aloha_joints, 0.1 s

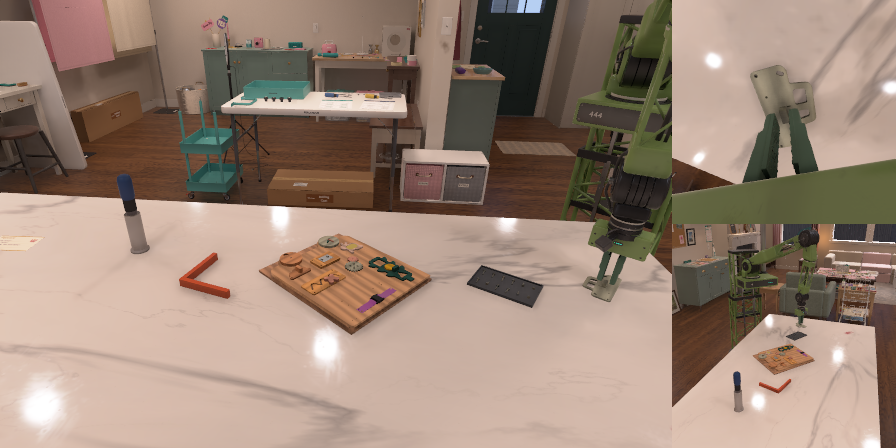R joints -18 62 128 1 -10 11, 629 183 15, 0 0 -100, 10 -99 0, 15. Torso joints 816. Base. Camera 1661 376 593, -60 -65 -45, -74 68 0
[-0.314, 1.084, 2.229, 0.024, -0.171, 0.192, 0.14, 0.816, 0.000, 0.000, 0.000]

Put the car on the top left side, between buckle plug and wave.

[-0.314, 1.102, 2.222, 0.025, -0.182, 0.192, 0.14, 0.816, 0.000, 0.000, 0.000]
